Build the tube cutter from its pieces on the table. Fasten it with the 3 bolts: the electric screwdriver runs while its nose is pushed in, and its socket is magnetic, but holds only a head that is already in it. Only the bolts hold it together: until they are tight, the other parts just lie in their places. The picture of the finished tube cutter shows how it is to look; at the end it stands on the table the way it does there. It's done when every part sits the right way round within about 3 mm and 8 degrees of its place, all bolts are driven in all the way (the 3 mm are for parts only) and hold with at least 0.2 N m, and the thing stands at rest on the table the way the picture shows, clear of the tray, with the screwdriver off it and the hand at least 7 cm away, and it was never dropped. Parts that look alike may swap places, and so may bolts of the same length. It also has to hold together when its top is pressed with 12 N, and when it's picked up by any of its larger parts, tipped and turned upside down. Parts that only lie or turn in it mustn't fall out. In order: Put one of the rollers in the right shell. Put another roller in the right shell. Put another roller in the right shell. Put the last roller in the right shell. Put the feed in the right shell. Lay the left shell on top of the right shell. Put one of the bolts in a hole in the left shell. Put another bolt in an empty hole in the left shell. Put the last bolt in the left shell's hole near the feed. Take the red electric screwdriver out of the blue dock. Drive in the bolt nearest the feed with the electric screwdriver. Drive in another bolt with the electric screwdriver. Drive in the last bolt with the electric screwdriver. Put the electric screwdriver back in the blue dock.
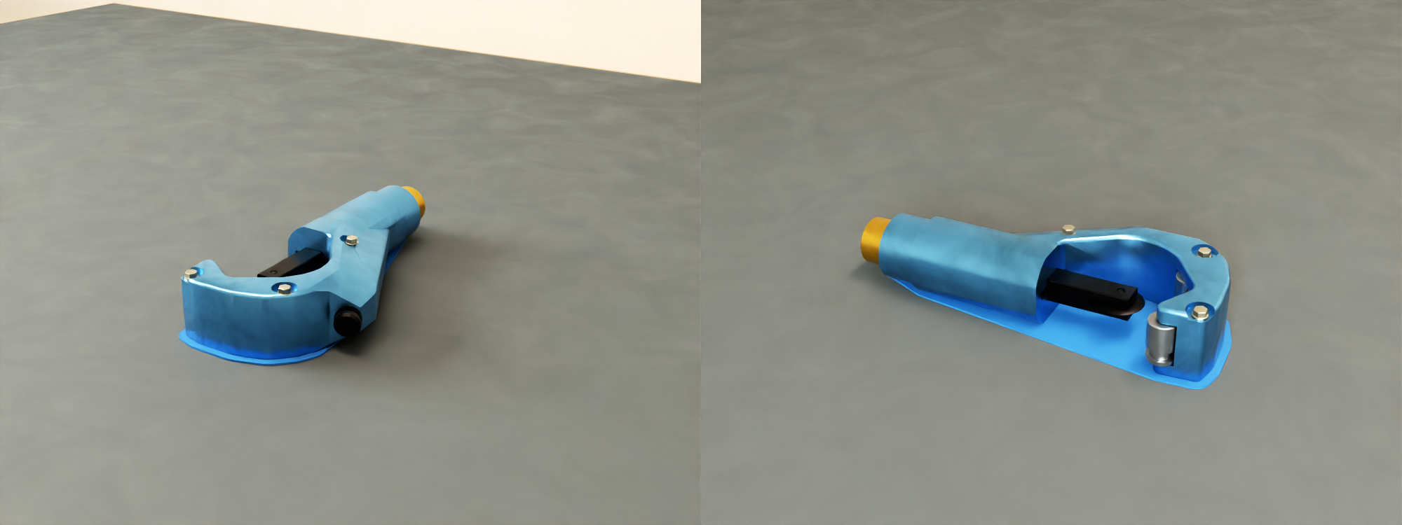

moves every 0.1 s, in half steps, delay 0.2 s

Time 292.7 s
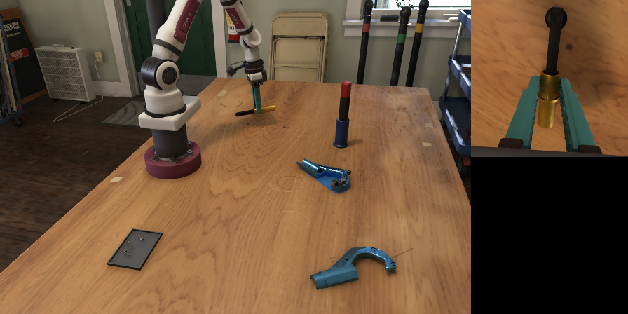C530 R518636559508600501480501598024

R537492457497462499500
R537492457497464499500
R536494455498464501500
R534494452498464501500
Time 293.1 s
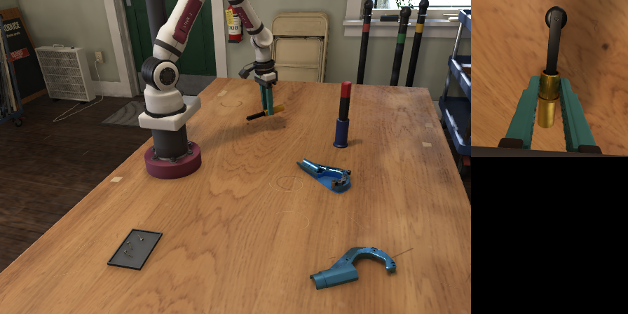C530 R526634550507600501453502588024

R531494451497464499500
R530494449497464499500
R529494448497462499500
R528496449498462501500
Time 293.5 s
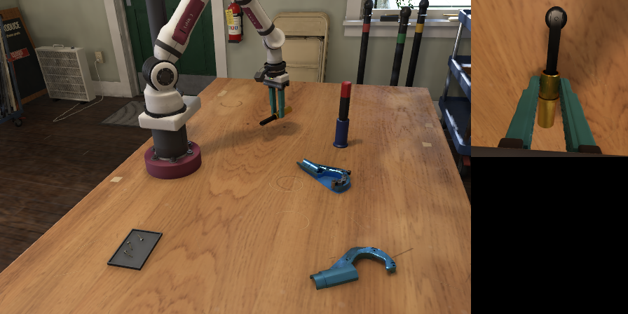C530 R534633540506600502431503572024

R526496450498464501500
R527496447497464499500
R524496446496464500500
R521498446496464500500
